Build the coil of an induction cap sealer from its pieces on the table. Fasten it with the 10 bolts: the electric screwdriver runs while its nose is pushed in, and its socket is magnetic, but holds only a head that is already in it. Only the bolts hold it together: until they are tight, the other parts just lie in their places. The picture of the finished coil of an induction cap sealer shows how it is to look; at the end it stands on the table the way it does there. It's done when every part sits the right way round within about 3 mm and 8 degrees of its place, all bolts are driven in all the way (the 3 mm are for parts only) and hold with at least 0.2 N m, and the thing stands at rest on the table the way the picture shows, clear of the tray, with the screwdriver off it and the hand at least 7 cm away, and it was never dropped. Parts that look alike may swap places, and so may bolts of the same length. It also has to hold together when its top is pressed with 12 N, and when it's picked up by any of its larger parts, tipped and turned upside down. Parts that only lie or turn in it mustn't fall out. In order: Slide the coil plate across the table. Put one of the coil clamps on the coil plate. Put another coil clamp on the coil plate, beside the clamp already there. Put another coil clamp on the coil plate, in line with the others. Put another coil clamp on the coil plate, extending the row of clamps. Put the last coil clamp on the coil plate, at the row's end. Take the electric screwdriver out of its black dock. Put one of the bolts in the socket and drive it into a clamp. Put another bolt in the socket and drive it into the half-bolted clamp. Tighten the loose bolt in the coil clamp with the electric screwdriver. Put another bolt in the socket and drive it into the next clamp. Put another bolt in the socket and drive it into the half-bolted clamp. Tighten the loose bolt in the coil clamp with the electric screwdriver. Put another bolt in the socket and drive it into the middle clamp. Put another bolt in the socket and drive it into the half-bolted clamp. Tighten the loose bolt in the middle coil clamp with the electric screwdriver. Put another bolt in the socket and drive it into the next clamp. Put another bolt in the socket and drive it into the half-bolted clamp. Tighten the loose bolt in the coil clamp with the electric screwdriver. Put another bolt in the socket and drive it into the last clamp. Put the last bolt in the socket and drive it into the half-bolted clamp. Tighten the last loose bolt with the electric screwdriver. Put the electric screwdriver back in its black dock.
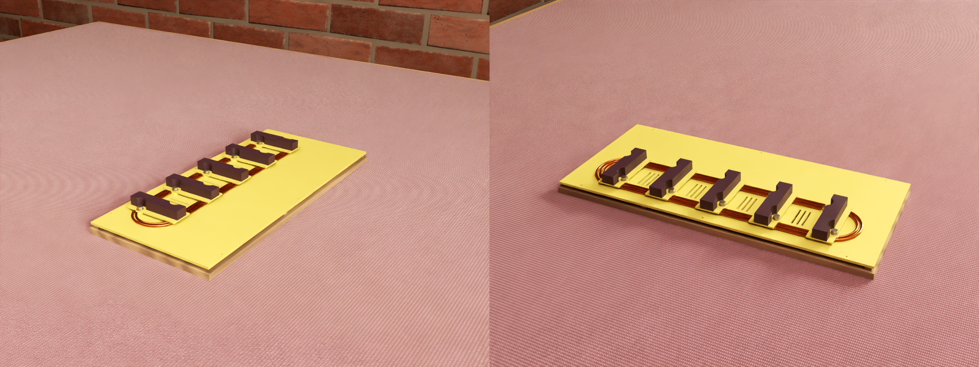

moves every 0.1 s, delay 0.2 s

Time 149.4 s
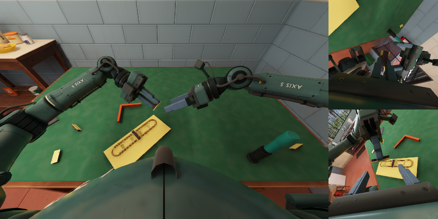C548 R505572318414551500527546584082e618540282 L490573320579544457558422526012e397567290 E500548

R542513511475517490500 L475534490500489528500
R542514511476518490500 L475533490501489528500
R543513512477520490500 L474533490502488527500
R542512512478520490500e505492490 L473533490503486526500
